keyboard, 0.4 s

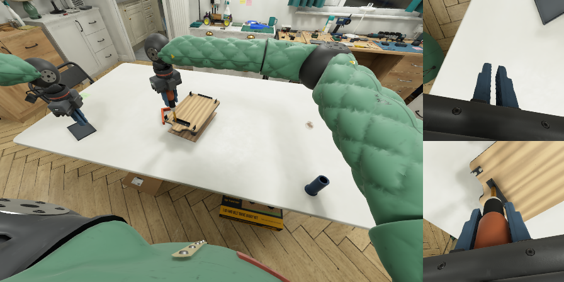R -175 398 568, 0 100 3, 74 -2 67, 34. L -545 442 483, -1 100 0, -9 0 100, 9. Camera 605, 0 76 65, 100 0 0

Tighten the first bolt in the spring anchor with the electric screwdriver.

R> r9 e2 x34 L> f1 w1
